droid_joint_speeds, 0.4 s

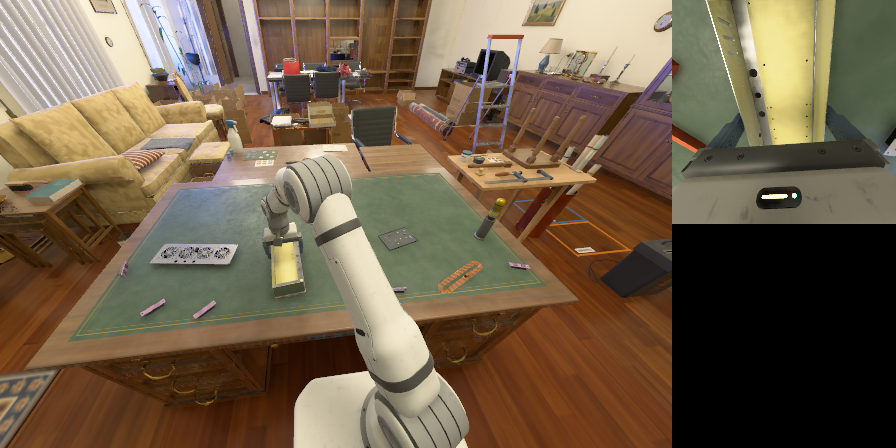R joints -26 44 89 -1 47 20, 598 263 56, 0 0 -100, -11 99 0, 110. Torso joints 430. Base. Camera 7 140 709, 74 -9 -66, -12 -99 0

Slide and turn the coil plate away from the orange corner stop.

[0.00, 0.00, 0.00, 0.00, 0.00, 0.00, 0.42, 0.000, 0.000, 0.000, 0.000]
